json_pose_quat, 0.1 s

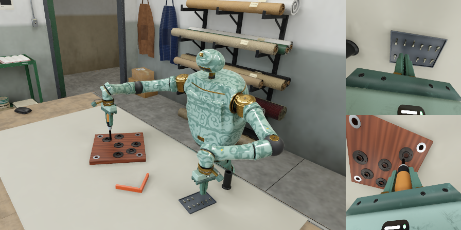R 586 -370 146, 1 0 -100, 1 -100 0, 31. L 492 333 39, 0 0 -100, 97 -26 0, 3. Base. Camera 1249 939 863, -61 -68 -42, -75 66 4
{"right": {"position": [0.586, -0.370, 0.146], "rotation": [0.001, -1.000, -0.003, -0.007], "gripper": 0.031}, "left": {"position": [0.492, 0.333, 0.039], "rotation": [0.000, -0.794, -0.608, 0.001], "gripper": 0.003}, "base": [0.000, 0.000, 0.000]}

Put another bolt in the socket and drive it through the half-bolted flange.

{"right": {"position": [0.586, -0.371, 0.149], "rotation": [-0.001, -1.000, -0.002, -0.006], "gripper": 0.000}, "left": {"position": [0.493, 0.332, 0.048], "rotation": [0.001, -0.794, -0.608, 0.001], "gripper": 0.000}}
